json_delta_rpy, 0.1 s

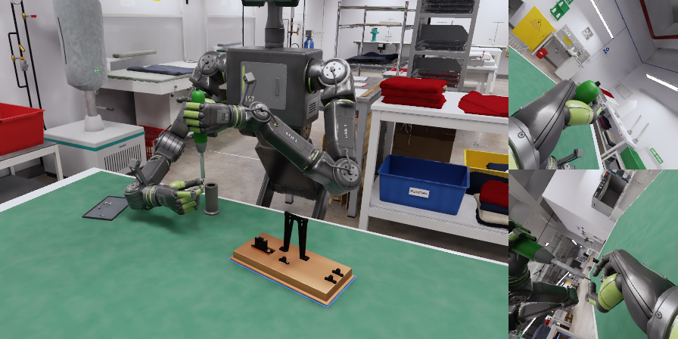R 447 1 138, -62 75 24, 78 63 2, 4, tips 17 33 107, 18 61 108, 6 43 72, -10 40 64, -22 40 58. L 468 -66 346, 33 -94 7, -93 -33 -13, 0, tips 36 -63 103, 20 -36 70, 5 -35 70, -9 -31 65, -21 -29 64. Base. Camera 1270 567 562, -83 -42 -36, -46 89 1

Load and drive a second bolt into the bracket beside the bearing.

{"right": {"position": {"x": 7.1, "y": -1.9, "z": -5.3}, "rotation": {"roll": -1.5, "pitch": -0.4, "yaw": 0.0}, "grip": 0.04, "middle": {"middle_x": 0.0, "middle_y": 0.0, "middle_z": 0.9}, "ring": {"ring_x": 0.0, "ring_y": 0.0, "ring_z": 1.1}, "little": {"little_x": 0.9, "little_y": -1.3, "little_z": 1.0}}}
